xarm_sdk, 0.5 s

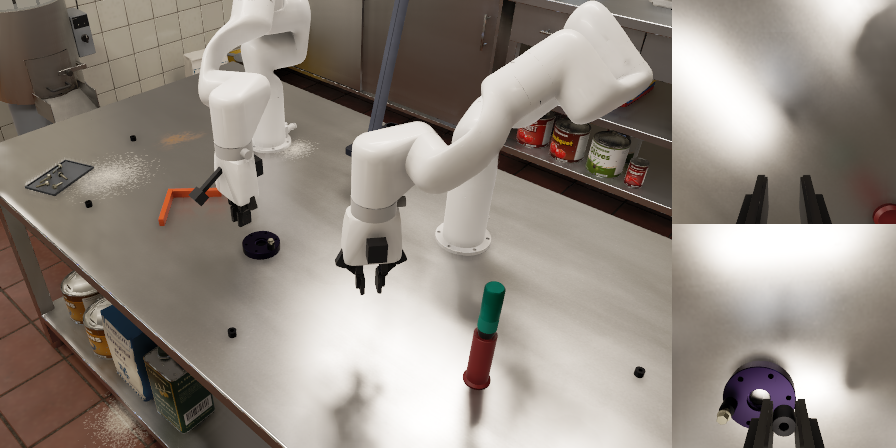R 421 -10 94, 0 0 -100, -10 -99 0, 16. L 426 359 129, 0 0 -100, -77 64 0, 24. Camera 1080 887 861, -59 -55 -59, -68 73 0
right.set_servo_cartesian([421.2, -10.1, 94.4, 179.7, 0.1, -5.8])
right.set_gripper_position(149)
left.set_servo_cartesian([425.7, 359.3, 129.3, -180.0, 0.0, -130.0])
left.set_gripper_position(224)

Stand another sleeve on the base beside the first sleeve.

right.set_servo_cartesian([427.6, 38.3, 69.1, 180.2, 0.1, -6.1])
right.set_gripper_position(78)
